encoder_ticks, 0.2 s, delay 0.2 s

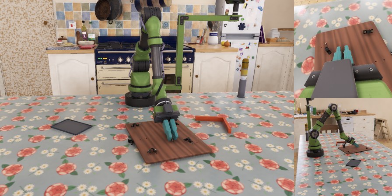R joints -9 35 2 131 14 -46 10, 470 88 28, 79 14 -60, 17 -98 0, 12. Camera 1259 -83 433, -95 9 -31, 9 100 1
1946,2451,2071,3535,2207,1525,2159,12

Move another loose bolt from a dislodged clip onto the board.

1945,2427,2070,3539,2200,1549,2153,12
